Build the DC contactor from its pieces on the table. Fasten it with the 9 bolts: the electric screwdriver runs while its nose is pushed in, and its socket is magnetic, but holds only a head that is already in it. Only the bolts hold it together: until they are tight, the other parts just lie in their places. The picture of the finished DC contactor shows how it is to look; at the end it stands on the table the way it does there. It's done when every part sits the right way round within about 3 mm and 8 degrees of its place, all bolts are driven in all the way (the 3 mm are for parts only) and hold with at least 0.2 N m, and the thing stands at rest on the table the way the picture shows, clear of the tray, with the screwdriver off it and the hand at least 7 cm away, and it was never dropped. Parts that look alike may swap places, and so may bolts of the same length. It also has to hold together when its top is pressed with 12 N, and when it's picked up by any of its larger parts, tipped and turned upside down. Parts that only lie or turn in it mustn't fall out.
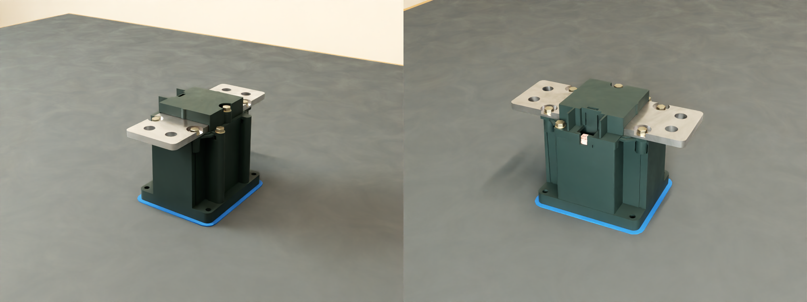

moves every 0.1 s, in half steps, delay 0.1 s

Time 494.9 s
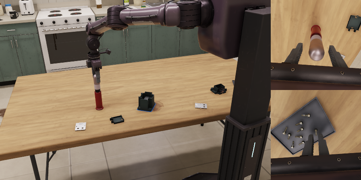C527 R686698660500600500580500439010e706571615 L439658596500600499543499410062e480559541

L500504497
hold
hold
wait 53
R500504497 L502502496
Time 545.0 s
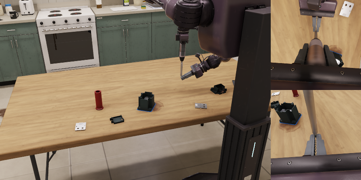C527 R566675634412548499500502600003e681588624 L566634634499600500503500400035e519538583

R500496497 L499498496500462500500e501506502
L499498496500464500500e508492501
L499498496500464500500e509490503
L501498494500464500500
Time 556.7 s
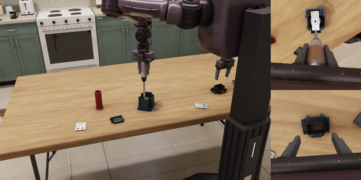C527 R631679640494599513589500545074e699569621 L507646588500600499589500455035e477543530

L500512497e499516506
L500510497
L500508497
L500508497e500512503
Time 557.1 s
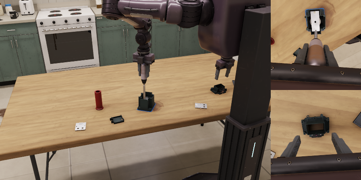C527 R631678640494599513589500545074e699568621 L507650588500600499589500455035e477545530

L500506497
L500504497
L502500499
L502500499
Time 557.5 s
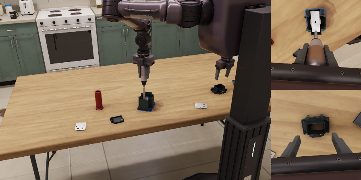C527 R631679640494599513589500545074e699568621 L506652588500600499589500455035e477547530

L502500499
hold
L500498497
L499498498
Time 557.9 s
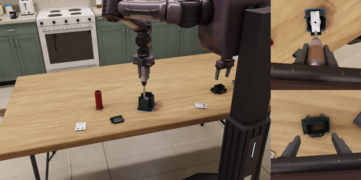C527 R631679640494599513589500545074e699568621 L507652588500600499589500455035e477548531

L499500498
L499498498501500502500
hold
L502496499
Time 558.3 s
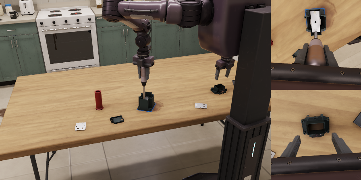C527 R631679640494599513589500545074e699568621 L506653588500600499589500455035e477548531

hold
hold
hold
hold
hold
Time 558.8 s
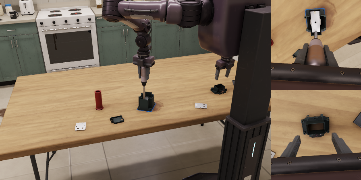C527 R631679640494599513589500545074e699568621 L507653588500600499589500455035e477548531

hold
hold
hold
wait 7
L500502497
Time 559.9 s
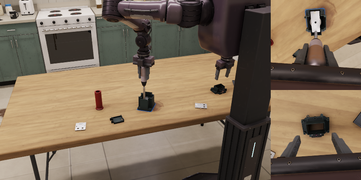C527 R631679640494599513589500545074e699568621 L506653588500600499589500455035e477548531

L500510497
L500516497
L500516497
L500516497
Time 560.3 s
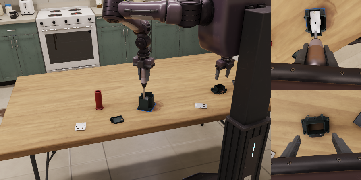C527 R631679640494599513589500545074e699568621 L507655588500600499589500455035e477549531

L500516497
hold
hold
hold
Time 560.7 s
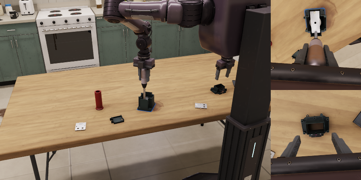C527 R632679640494599513589500545074e698568622 L507656588499600499589500455035e477549532

hold
Le499538484
hold
R499496498
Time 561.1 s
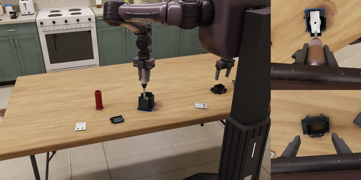C527 R632679640494599513589500545074e699570621 L507656588499600499589500455035e477552531

L499508496
hold
hold
hold
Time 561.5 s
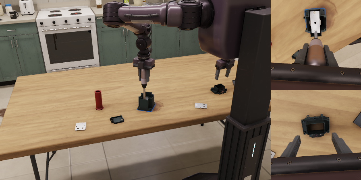C527 R631679640494599513589500545074e699570621 L507656588500600499589500455035e477554530

L500508497
hold
hold
L498508497
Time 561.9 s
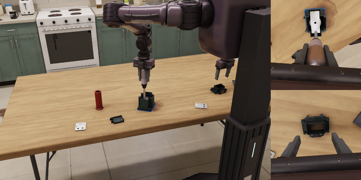C527 R631679640494599513589500545074e699570621 L507656588499600499589500455035e477554530

L498510497
hold
hold
L500508497
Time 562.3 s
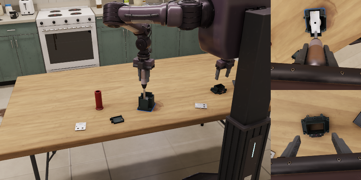C527 R632679640494599513589500545074e699570621 L507657588500600499589500455035e476554530

hold
L500508497
hold
hold
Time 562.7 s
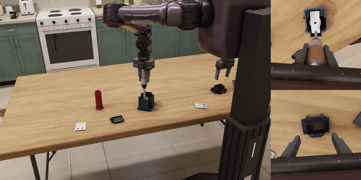C527 R631679640494599513589500545074e699570621 L507657588499600499589500455035e477554531

L498508497
L498510497
hold
L500508497
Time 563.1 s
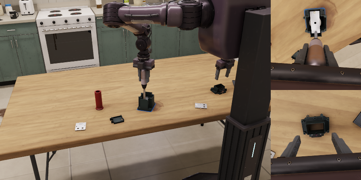C527 R631678640494599513589500545074e699570621 L507657588500600499589500455035e477554530

hold
hold
L498510497
hold
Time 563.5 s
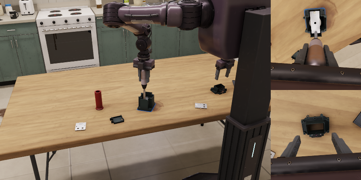C527 R631679640494599513589500545074e699570621 L507657588500600499589500455035e477554531

hold
hold
hold
hold
